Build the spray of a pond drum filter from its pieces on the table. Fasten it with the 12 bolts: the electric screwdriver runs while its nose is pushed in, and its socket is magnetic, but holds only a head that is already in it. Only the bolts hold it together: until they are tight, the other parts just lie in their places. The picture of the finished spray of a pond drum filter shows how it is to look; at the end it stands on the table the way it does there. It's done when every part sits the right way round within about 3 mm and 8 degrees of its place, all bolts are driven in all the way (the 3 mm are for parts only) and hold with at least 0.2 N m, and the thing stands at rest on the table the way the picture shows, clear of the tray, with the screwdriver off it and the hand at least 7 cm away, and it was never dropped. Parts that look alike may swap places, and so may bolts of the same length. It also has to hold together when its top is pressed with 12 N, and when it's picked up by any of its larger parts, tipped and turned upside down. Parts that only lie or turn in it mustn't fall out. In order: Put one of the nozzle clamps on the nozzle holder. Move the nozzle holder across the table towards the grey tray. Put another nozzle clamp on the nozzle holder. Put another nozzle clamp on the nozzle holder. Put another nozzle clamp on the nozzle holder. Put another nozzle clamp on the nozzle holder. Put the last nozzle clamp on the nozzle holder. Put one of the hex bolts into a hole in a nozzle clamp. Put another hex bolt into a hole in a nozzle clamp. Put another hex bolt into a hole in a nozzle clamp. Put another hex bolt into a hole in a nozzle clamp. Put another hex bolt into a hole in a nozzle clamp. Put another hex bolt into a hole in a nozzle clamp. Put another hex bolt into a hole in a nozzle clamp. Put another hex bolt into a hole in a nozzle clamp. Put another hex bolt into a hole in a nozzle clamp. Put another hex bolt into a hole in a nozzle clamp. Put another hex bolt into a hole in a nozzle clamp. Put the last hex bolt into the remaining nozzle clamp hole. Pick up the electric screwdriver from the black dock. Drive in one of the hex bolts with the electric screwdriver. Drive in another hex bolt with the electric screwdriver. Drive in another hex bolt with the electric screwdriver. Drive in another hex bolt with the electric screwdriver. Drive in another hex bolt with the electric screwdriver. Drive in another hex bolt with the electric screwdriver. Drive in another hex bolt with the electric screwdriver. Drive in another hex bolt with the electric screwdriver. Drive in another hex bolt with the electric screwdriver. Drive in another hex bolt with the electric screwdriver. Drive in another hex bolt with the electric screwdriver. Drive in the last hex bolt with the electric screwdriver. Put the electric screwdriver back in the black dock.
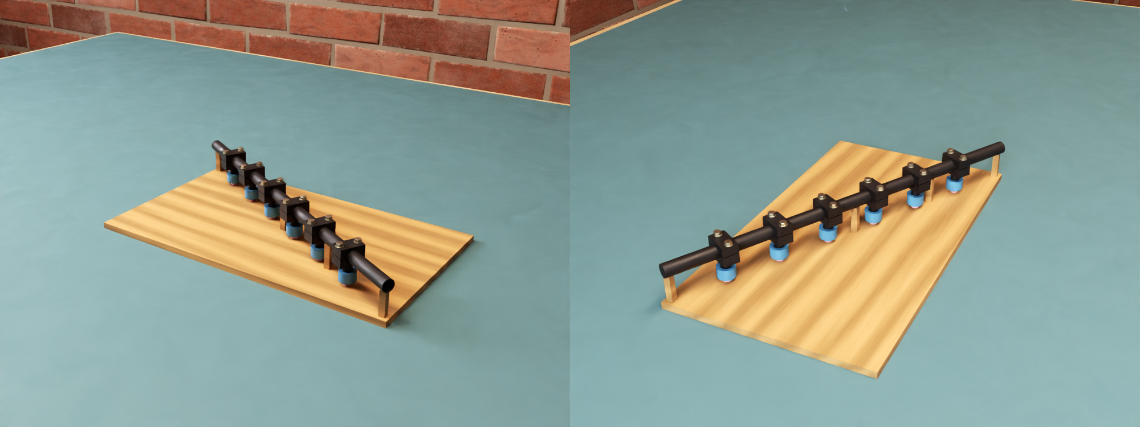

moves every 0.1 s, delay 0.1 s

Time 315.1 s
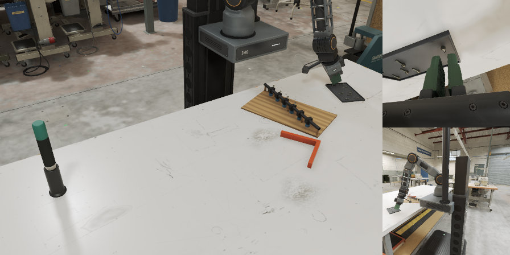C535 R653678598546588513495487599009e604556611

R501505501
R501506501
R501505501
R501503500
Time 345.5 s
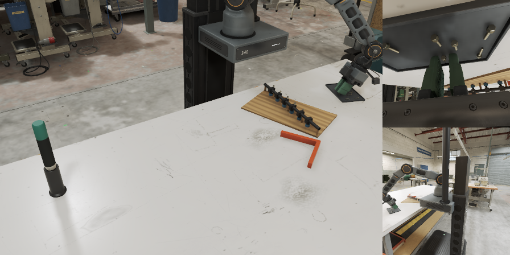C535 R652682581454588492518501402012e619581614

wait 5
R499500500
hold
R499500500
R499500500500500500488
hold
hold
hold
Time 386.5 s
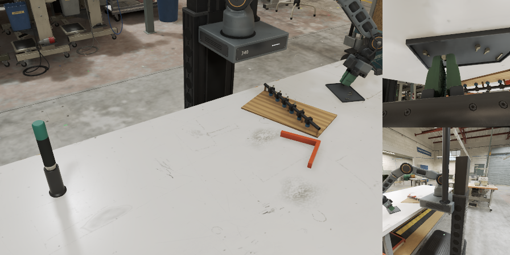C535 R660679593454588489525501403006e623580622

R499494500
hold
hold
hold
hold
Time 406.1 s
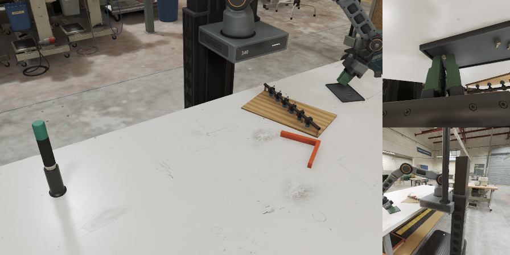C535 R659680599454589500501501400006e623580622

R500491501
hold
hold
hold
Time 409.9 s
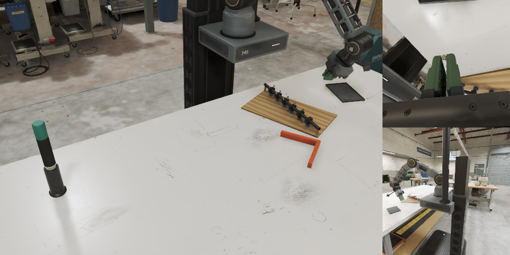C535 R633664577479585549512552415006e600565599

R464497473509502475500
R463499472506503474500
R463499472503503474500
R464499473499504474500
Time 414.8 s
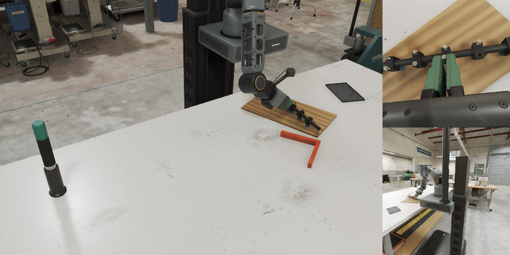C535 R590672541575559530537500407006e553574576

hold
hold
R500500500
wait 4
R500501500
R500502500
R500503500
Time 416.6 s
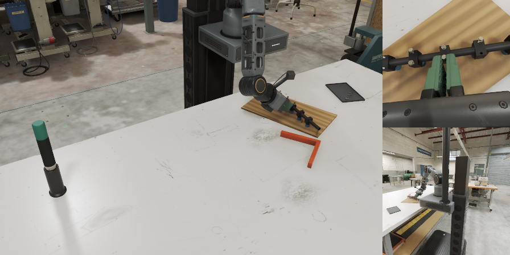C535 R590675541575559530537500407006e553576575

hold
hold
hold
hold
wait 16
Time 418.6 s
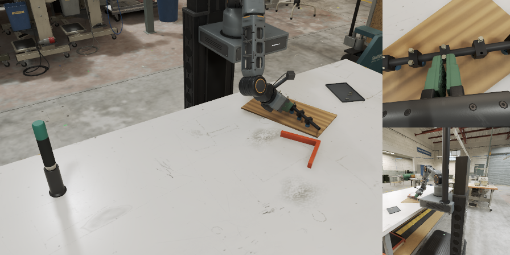C535 R590675541575559530537500407006e553576575

hold
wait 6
R500500500500500500514
R500500500500500500506
hold
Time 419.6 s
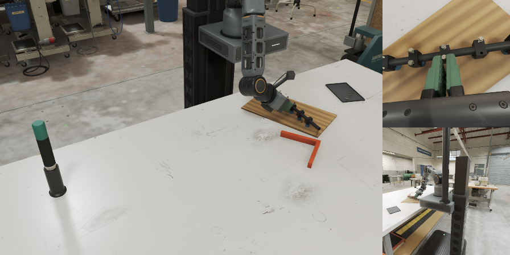C535 R590675541575559530537500407006e553576575

hold
R500498500
R499493499
R499486499
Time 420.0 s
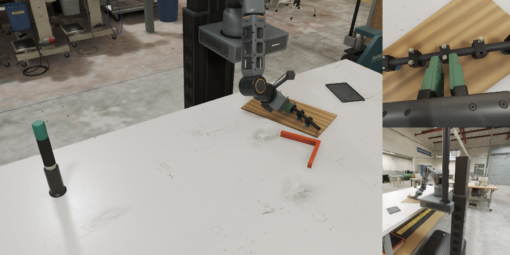C535 R590675541575559530537500407012e553576575

R504479500499500503500
R513476502497500507500
R528477506495500513500
R539481508494501519500
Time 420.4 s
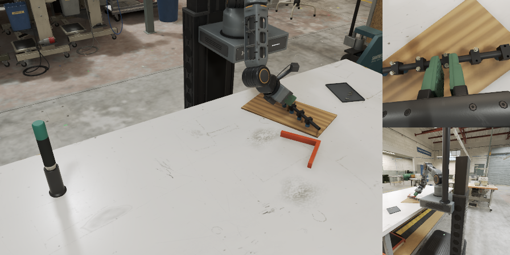C535 R593667541572563529537500407012e555568579

R543487510492501522500
R542493512492501522500
R542497514492501521500
R542500517492501521500
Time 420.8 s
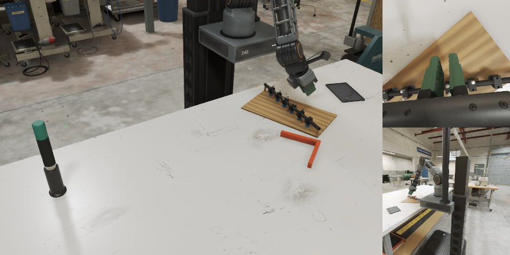C535 R610661546549585520536501407012e570555589

R541500519492501521500
R539501520493501521500
R539502521493501520500
R537505523493501520500
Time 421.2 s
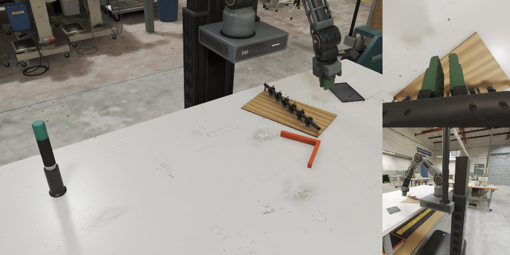C535 R628661554520598509535501406012e586552599

R537506524492501520500
R537508526492501520500
R535510527493501520500
R533512528493501519500
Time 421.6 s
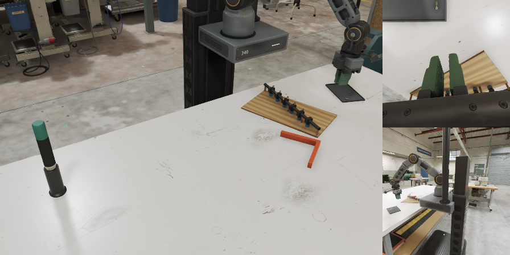C535 R645664565489599497534501406012e602557608

R531517529493501518500
R527521528494501516500
R519523521496501512500
R512522513497501507500
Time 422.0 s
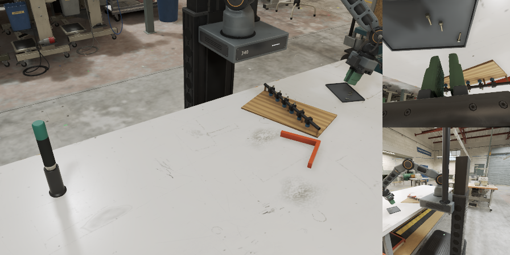C535 R658671578462592488532501405012e617573615

R505517506498500504500
R502511503
R500506501
hold
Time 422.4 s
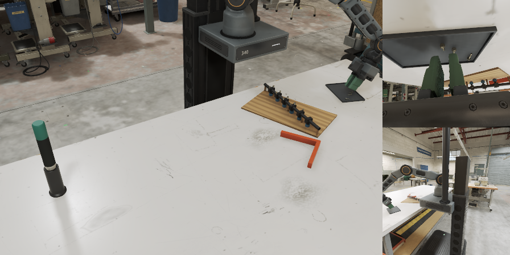C535 R662678582455588485532500405012e622583618

hold
R500500500
hold
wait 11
R500502500500502500500
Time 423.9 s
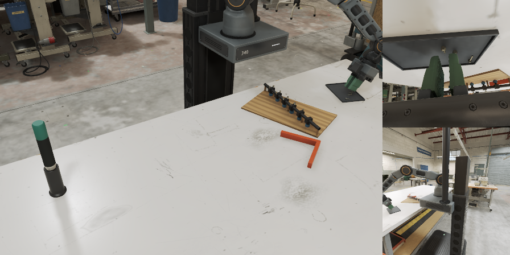C535 R661679582456588485532500405012e622584618

R500505500500504500500
R500506500
R501505500500502500500
R501504500
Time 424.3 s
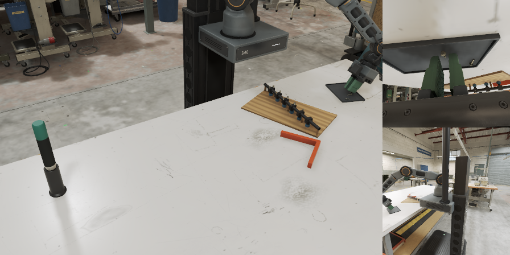C535 R662681582455588487528500404012e622586617

R500503500
R500501500
hold
R500500500500500500488
hold
R500500500
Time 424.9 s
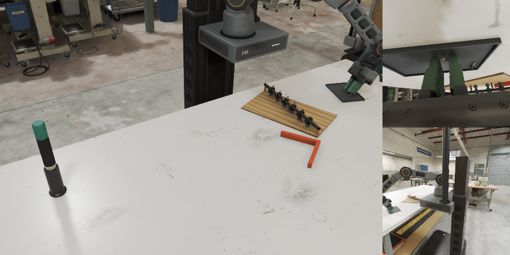C535 R662682582455588487527500404012e623587617

hold
hold
hold
R500498500
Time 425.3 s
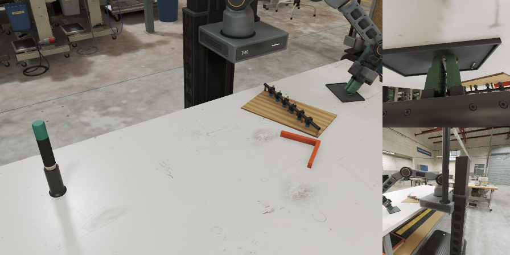C535 R662682582455588487527500404006e623587617

R500493500
R500488500
R499488500
R499491500
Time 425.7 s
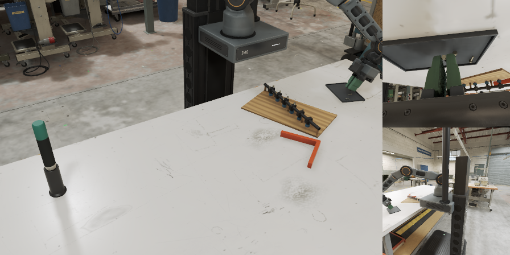C535 R662679582455588487528500404006e622585617

R500495500
hold
hold
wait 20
R498496499501500500500
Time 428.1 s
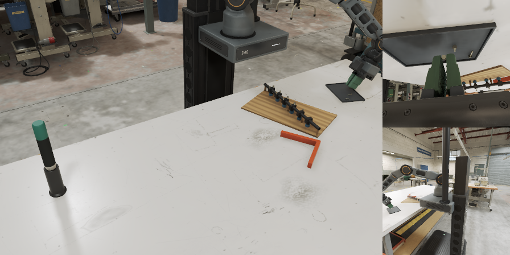C535 R662677582455588487527500404006e622583617

R496490497503500500500
R489485491508501499500
R479482485515502498500
R470482478521503496500
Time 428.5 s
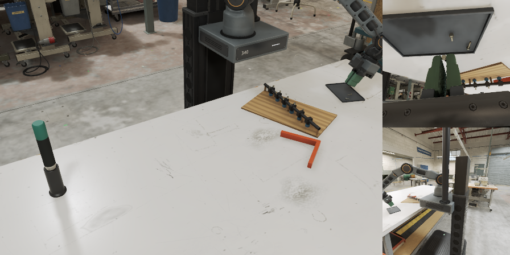C535 R658672579456590496527508404006e620580615

R464485474524503494500
R462489473524503490500
R462491473522503486500
R462493473520503483500
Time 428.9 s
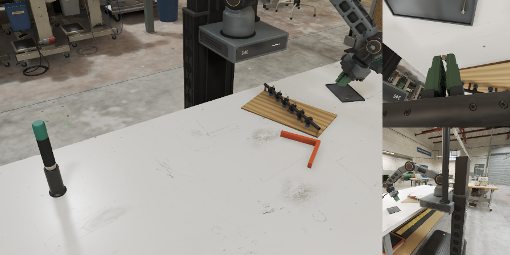C535 R643666568468590529526538411006e609574602

R462494471518504481500
R462496471515504479500
R461497472512505476500
R460498473508505474500
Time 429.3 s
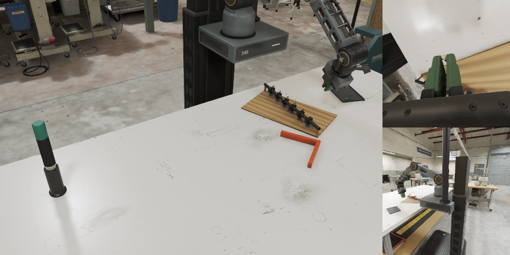C535 R626664555497585553535550421006e593572589

R460498473504506472500
R462500474501507472500
R463501473497508473500
R463503473493509474500
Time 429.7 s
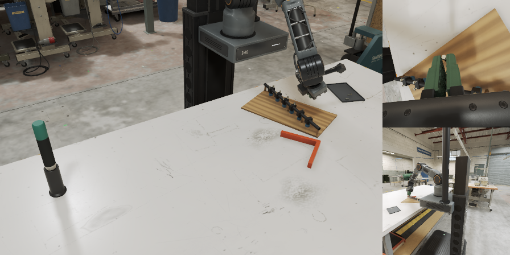C535 R609663543537575555546537419006e575572580

R464504473490510474500
R468507475488509478500
R473510478488508483500
R482510484491506488500
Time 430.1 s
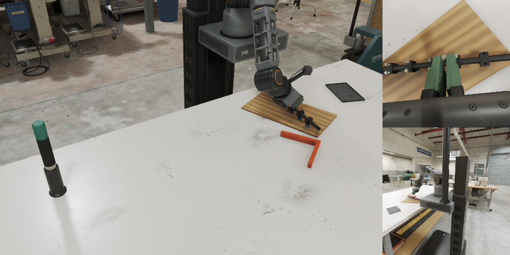C535 R594665531569562537542507409006e558576575

R491511492495504494500
R497508497
R500504500
R501501500
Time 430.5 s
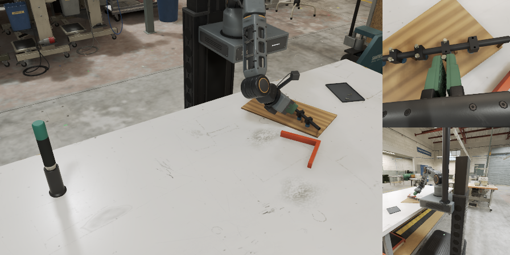C535 R590669528576558529537498407006e553580574

R501501500500500500500
hold
hold
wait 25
R502501501
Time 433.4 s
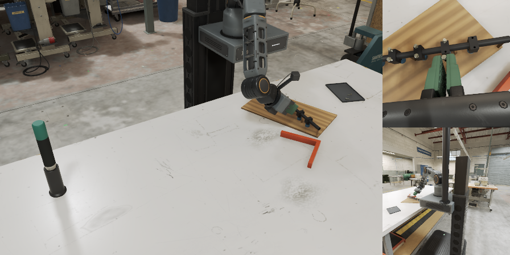C535 R591670528576559529537498407006e553580574

R506504503
R510507505
R510507504
R508506503
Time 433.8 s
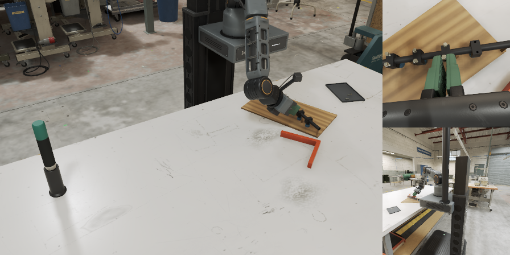C535 R594672529576559529537498407006e554581574

R504504501
hold
R500501499
hold
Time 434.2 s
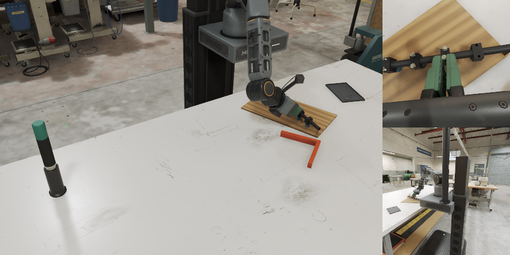C535 R595673530576559529537498407006e555582573

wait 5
R500501500
hold
R500502500
R500502501
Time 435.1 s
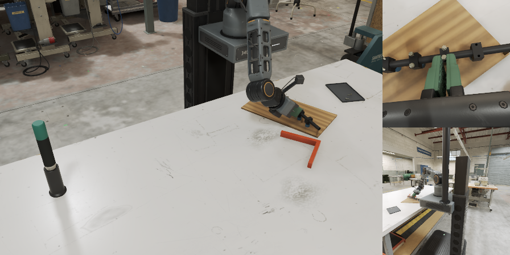C535 R595674530576559529537498407006e555582573

R500502501
R500503501
R500503500
R500502500
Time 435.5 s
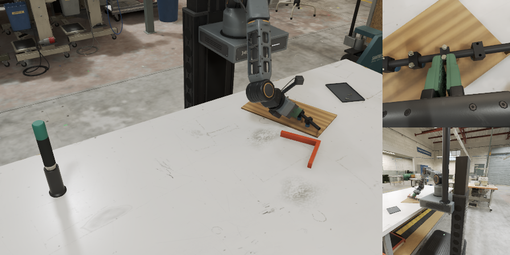C535 R595675530576559529537498407006e555583573

hold
hold
hold
hold
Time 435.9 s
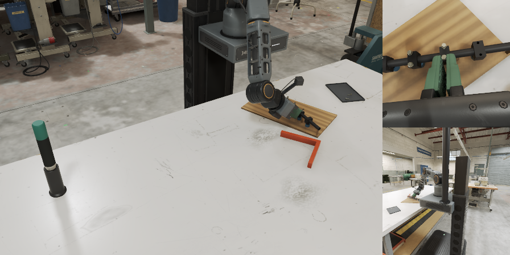C535 R595675530576559529537498407006e555583573

hold
hold
hold
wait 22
R499500500
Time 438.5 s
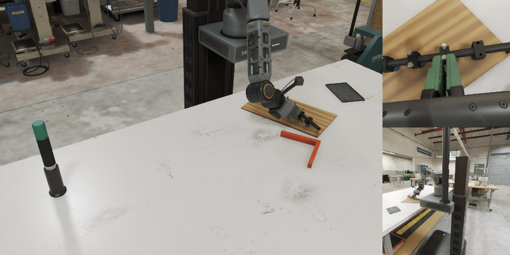C535 R595675530576559529537498407006e555583573

R499500500500500500514
R499500500500500500506
R500500500
hold
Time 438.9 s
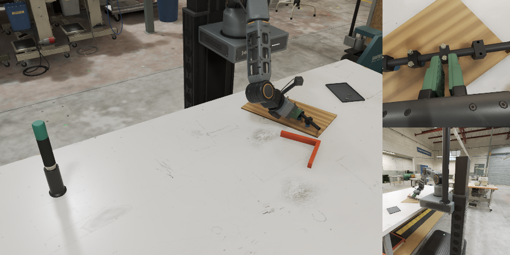C535 R595675530576559529537498407015e555583573

R500498500
R499493499
R499486499
R503478500499500502500
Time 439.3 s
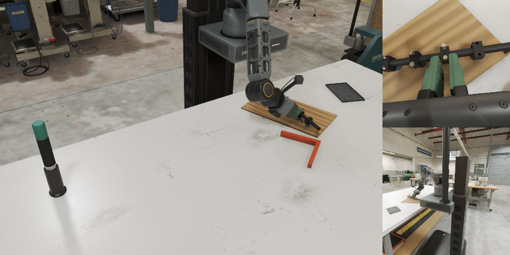C535 R595673530576559529537498407012e555582573

R511474503498501507500
R524477509496501513500
R534482514495501518500
R539487518494502522500
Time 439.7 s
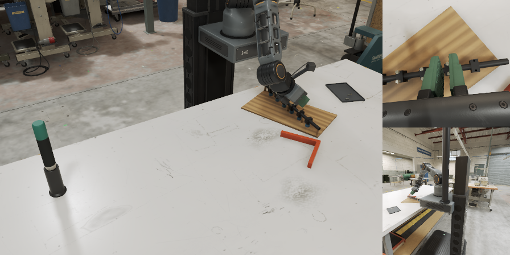C535 R602663532567570525536499407012e560570578

R539492519493502522500
R539495520493502522500
R538498522493502522500
R538500523493502522500
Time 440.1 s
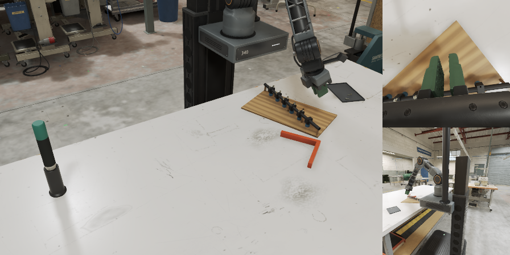C535 R619660541540590515533501406012e574557589

R537502524493502522500
R536504525493502521500
R535506527494502521500
R533508529494502521500
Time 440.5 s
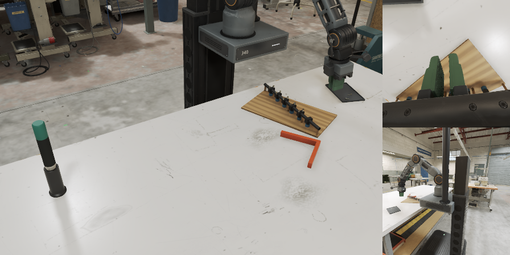C535 R635661553509599505531502405012e590555599

R532509530493502521500
R531512531493502520500
R529515531494503520500
R527519530494502519500
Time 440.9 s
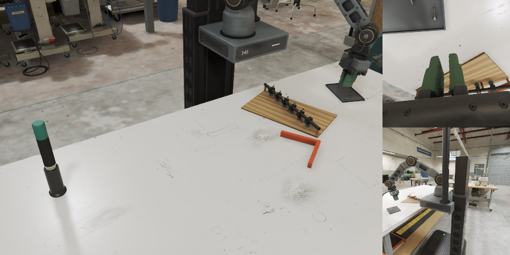C535 R649666566477597495528501404012e606562607

R524522527495501516500
R517523521496501512500
R510520513498501507500
R504515506499501503500
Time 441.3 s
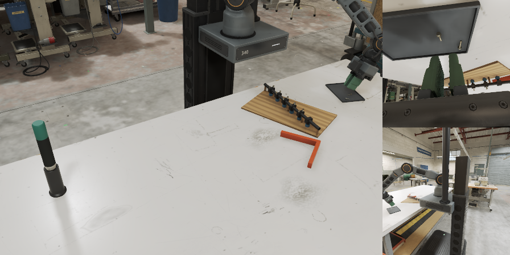C535 R658676577456589489525500403012e619579614

R501510501
R500505500
R500502500
hold
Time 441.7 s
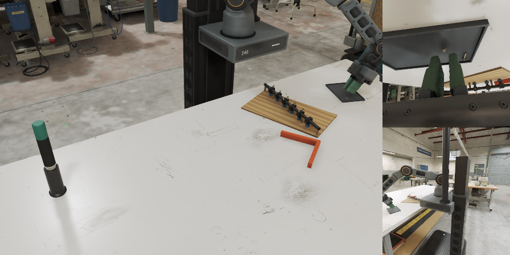C535 R659679578455589489525500403012e621584614

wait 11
R501501500
R501504500500501500500
R501506499500502500500
R500505499
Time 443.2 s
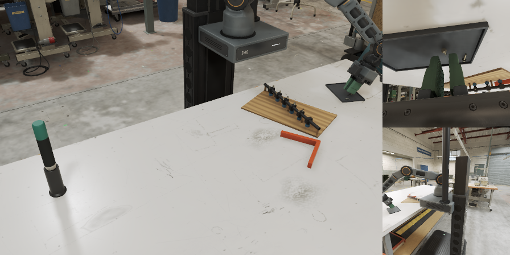C535 R659680578455589489524500403012e621585614

R500504500
hold
R500501500
R500501500500500500488
